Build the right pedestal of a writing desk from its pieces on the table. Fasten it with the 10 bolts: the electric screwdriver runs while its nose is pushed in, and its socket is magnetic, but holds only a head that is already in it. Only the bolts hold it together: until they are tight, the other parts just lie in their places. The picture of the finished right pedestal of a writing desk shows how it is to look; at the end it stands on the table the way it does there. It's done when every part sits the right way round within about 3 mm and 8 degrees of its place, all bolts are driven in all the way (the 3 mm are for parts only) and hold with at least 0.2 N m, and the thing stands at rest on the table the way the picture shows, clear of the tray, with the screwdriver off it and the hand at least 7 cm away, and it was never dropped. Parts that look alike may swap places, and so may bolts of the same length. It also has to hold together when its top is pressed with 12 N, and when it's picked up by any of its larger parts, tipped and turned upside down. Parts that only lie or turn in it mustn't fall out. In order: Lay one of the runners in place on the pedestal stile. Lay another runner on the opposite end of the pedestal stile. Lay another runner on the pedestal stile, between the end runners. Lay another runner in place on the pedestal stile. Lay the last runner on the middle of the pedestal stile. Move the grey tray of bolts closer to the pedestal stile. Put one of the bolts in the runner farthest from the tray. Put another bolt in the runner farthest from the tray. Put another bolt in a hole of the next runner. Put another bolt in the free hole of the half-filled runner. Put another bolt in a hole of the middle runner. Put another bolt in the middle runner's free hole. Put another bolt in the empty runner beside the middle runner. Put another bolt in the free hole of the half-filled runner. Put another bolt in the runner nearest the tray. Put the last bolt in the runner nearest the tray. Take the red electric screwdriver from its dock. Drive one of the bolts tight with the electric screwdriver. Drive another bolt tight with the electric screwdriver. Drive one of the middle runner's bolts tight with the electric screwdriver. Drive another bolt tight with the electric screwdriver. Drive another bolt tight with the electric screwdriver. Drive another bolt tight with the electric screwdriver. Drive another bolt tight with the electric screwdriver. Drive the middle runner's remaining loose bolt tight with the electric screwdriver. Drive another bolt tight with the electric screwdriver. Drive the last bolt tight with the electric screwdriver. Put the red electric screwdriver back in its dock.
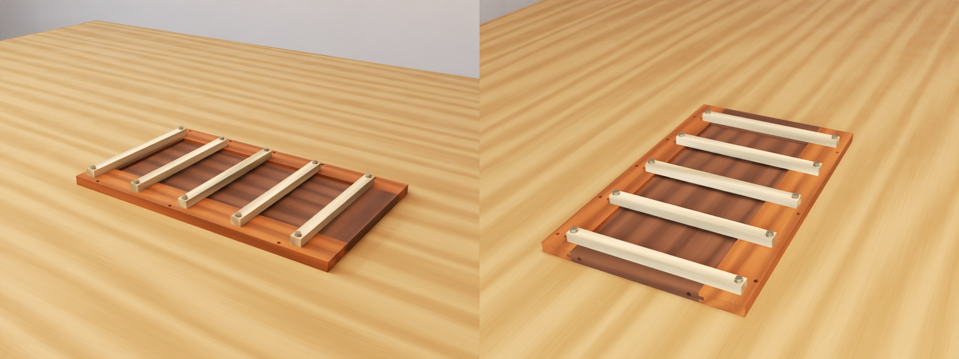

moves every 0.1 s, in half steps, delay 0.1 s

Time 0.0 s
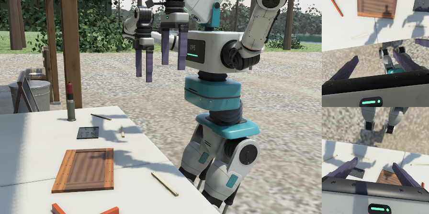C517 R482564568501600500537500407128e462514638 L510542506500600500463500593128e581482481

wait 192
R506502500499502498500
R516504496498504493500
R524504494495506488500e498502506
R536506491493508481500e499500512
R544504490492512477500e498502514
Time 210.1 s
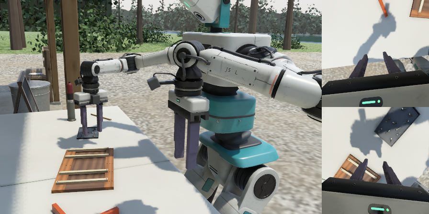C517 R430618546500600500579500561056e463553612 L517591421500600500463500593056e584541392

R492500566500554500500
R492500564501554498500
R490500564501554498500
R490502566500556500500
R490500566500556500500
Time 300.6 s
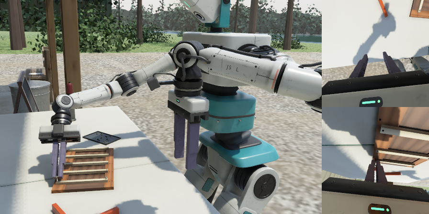C517 R421626460512571430599498516006e464569562 L516591421500600500463500593056e584537392

R499504502
R501504502
R499506502
hold
hold
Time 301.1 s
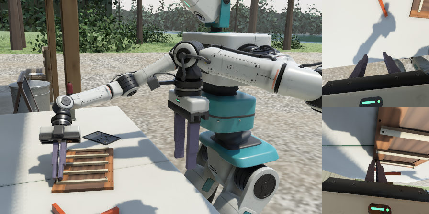C517 R421626460512570430599499516006e465569562 L517591421500600500463500593056e584537392

hold
hold
hold
hold
hold
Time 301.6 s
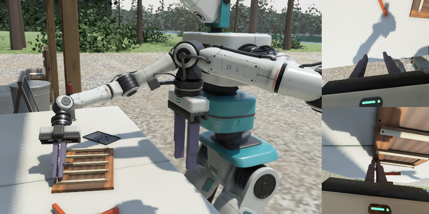C517 R421626460512570430599498516006e465569561 L517591421500600500463500593056e584537392

hold
hold
hold
hold
hold
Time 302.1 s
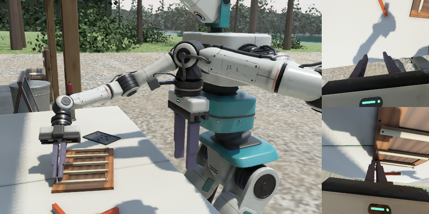C517 R421626460512570430599498516006e465569561 L517591421500600500463500593056e584537392

hold
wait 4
R499504502
R499500502
hold
R500502500
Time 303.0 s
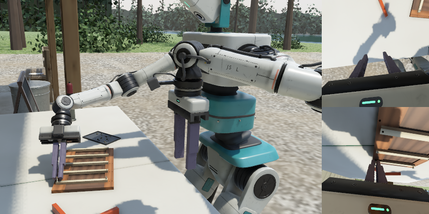C517 R421626460512571430599499516006e465569562 L516591421500600500463500593056e584537392

R501504498
hold
R500500500
hold
hold
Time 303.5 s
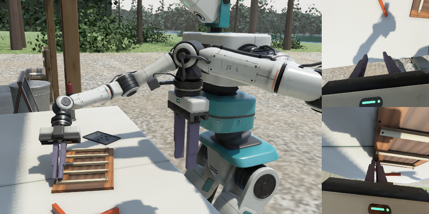C517 R421627460512571430599499516006e465569561 L516591421500600500463500593056e584537392

hold
R500502500
R500504500500500500514
R500504500500500500507
hold
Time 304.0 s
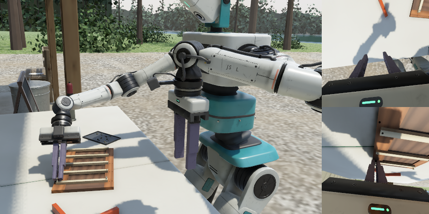C517 R421627460512571430599498516006e465569561 L516591421500600500463500593056e584537392

hold
hold
hold
hold
hold
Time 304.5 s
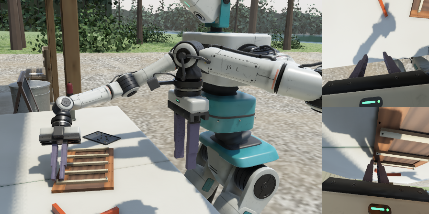C517 R421627460512571430599498516013e465570561 L516591421500600500463500593056e584537392

hold
hold
hold
hold
hold
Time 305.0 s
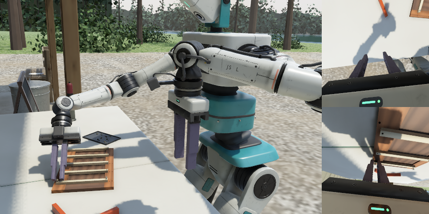C517 R421627460512571430599499516013e465570561 L516591421500600500463500593056e584537392

hold
hold
hold
hold
hold
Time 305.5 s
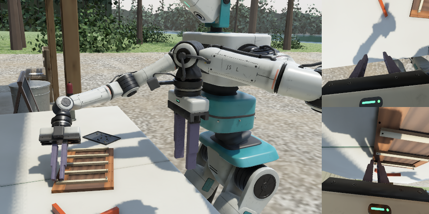C517 R421627460512571430599499516013e465570561 L516591421500600500463500593056e584537392

hold
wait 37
R499496502
R499492504
R500486508502500501500
R499480516
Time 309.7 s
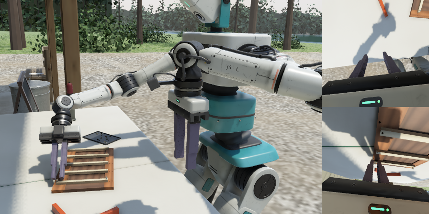C517 R421626461512571431599499516013e465569562 L516591421500600500463500593056e584537392

R503474532508500500500
R509472550517500499500e479478546
R516472567527500499500
R520476583535502500500
R522480591539502501500
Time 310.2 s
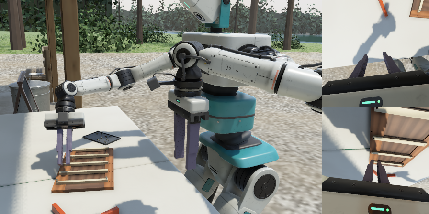C517 R423619474511581443599496515013e460565573 L516591421500600500463500593056e584537392

R524484598539502501500
R524490600542502499500
R523494602544502500500
R524498605543504502500e492468527
R523502608541504501500
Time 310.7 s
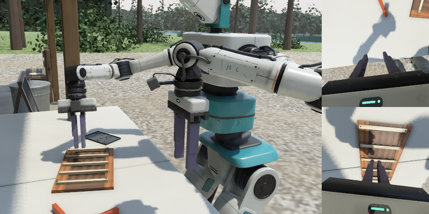C517 R430616501508597477599494509013e457557584 L516591421500600500463500593056e584537392

R521502608541502501500
R522502606543502502500
R524500605543504502500
R525502603543504502500e498478514
R523508602543502502500e494462513
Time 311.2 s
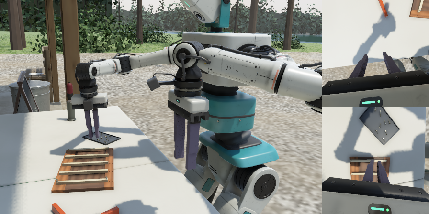C517 R436617531505599515600494503013e456552591 L516591421500600500463500593056e584537392

R523512602543504504500e493454510
R524516600541504503500e495456505
R521520593539504503500e495458495
R519522578534502503500e495470488
R514522560526502503500 Le500500500
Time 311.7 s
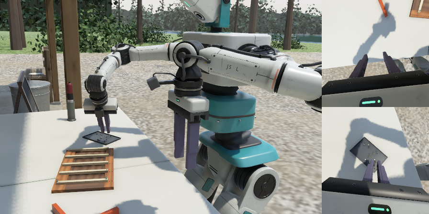C517 R443621558503586551600498498013e455540594 L516591421500600500463500593056e584537392

R509518540516502501500
R507514521508500500500
R504510509
R500502500502500501500
hold
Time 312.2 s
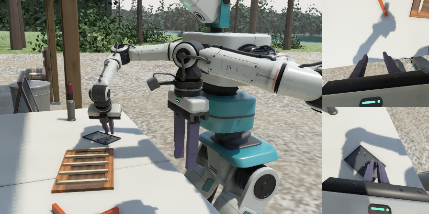C517 R445625566502580560600499497013e455540593 L516591421500600500463500593056e584537392

hold
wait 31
R494502500
R485502500500498500500
R477504500500496500500
R469506500500496500500
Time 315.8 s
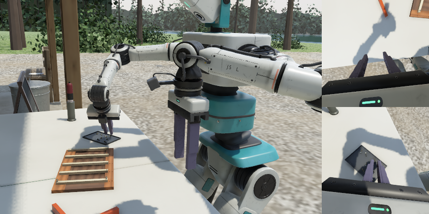C517 R443625565502580560600499498013e455540592 L516591421500600500463500593056e584537392

R467510499500496500500
R471512500500496500500
R479514500500496500500
R488514499
R496512499
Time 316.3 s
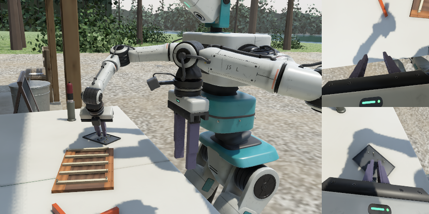C517 R435628565500580561600499501013e454542590 L516591421500600500463500593056e584537392

R500510500
R499508502
R499506502
R500504500
R500504500500500500487
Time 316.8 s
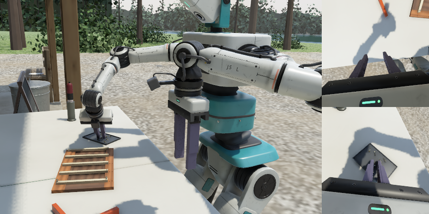C517 R435630565500580561600499502013e454543589 L517591421500600500463500593056e584537392

hold
hold
hold
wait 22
R502502501
R502496501498500499500
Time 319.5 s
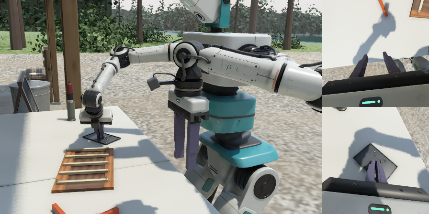C517 R435630565499580561600499502006e454543589 L517591421500600500463500593056e584537392

R503488497
R504474485491502502500
R509464469484502506500
R514458452474504509500
R518458437466508509500
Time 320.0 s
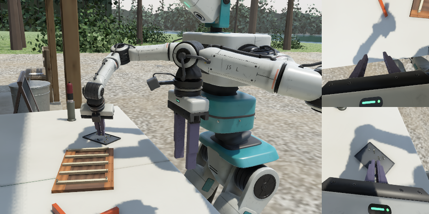C517 R436624560497585553600503501006e455540592 L516591421500600500463500593056e584537392

R520462421459508511500e504474530
R523470413455508512500
R524478407454510510500
R523488403452510509500
R525498399452510509500
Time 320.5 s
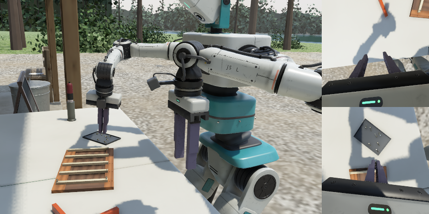C517 R442615537490598516599512489006e456535600 L517591421500600500463500593056e584537392

R527500397452510507500e503516511
R527500397450508507500
R527500397450508507500
R526504401451508505500
R526508401451508505500
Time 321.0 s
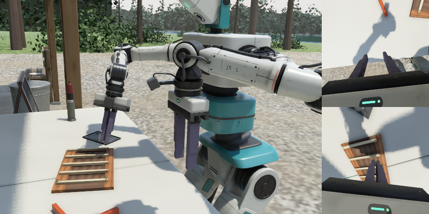C517 R449615509482594472596511475006e457541602 L516591421500600500463500593056e584537392

R525516405451508505500
R525522413453508503500e513562497
R520524429460506501500
R515526446470502502500
R509524467481502501500
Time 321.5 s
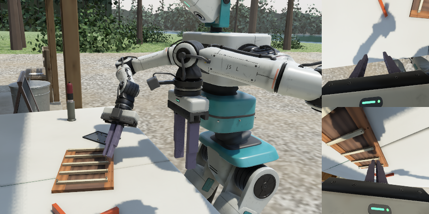C517 R456620486477576439594501465006e459556601 L516591421500600500463500593056e584537392

R504518485491502502500
R504510495496500501500
hold
hold
hold
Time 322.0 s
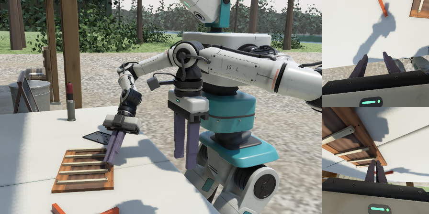C517 R457623482476571434594499465006e462563601 L516591421500600500463500593056e584537392

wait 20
R498502499
R498504499501500502500
R499506498
R501508498499500502500
R501510498
R499508498
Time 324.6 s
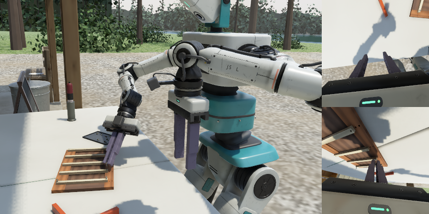C517 R456624482475571434594500465006e462564600 L516591421500600500463500593056e584537392

R501508498
R500506500
R500506500
hold
R500504500
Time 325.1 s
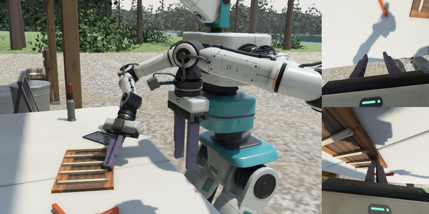C517 R456626482475571434594500465006e462565600 L516591421500600500463500593056e584537392

hold
R499502502
hold
hold
hold
